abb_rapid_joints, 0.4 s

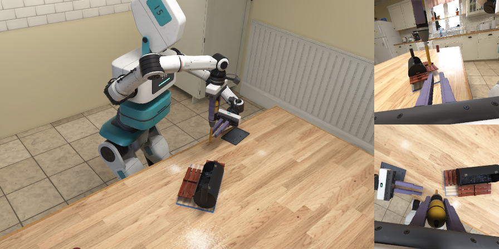R joints 135 15 -117 86 -46 83 58, 447 -57 267, 0 0 -100, 0 -100 0, 36. L joints 42 45 -57 93 -41 56 -87, 432 21 113, -9 -98 -16, -100 9 0, 17. Torso joints 279. Base. Camera 935 -1310 1094, -37 75 -55, 88 48 6
T_ROB_R: MoveAbsJ [134.5,14.5,-117.5,86.0,-46.0,82.5,57.9], vmax, fine, tool0;
T_ROB_R: g_MoveTo 36.0;
T_ROB_L: MoveAbsJ [42.4,45.5,-57.3,93.4,-41.1,56.1,-87.2], vmax, fine, tool0;
T_ROB_L: g_MoveTo 16.7;
Set_torso [278.9];
Set_base [0.0,0.0,0.0];

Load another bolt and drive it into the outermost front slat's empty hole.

T_ROB_R: MoveAbsJ [132.1,21.1,-122.2,90.6,-50.6,78.5,54.1], vmax, fine, tool0;
T_ROB_R: g_MoveTo 26.0;
T_ROB_L: MoveAbsJ [55.2,43.7,-63.4,88.1,-49.6,68.9,-80.6], vmax, fine, tool0;
